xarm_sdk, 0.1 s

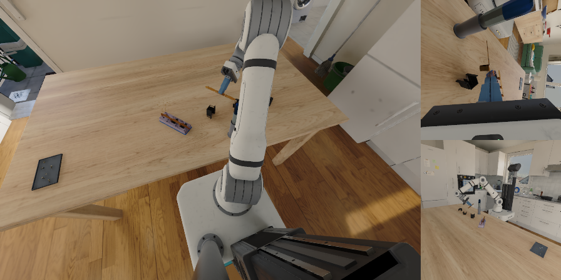R 485 -117 922, -47 67 -58, -26 52 81, 1. Base. Camera -13 126 1397, 48 -18 -86, -35 -94 0
arm.set_servo_cartesian([485.2, -117.1, 922.5, 125.7, -4.0, -147.8])
arm.set_gripper_position(4)
base.move(0.0, 0.0, 0.0)

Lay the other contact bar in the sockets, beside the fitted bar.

arm.set_servo_cartesian([485.5, -66.6, 914.8, 120.2, -3.3, -145.9])
arm.set_gripper_position(26)
base.move(0.2, 0.0, 0.0)
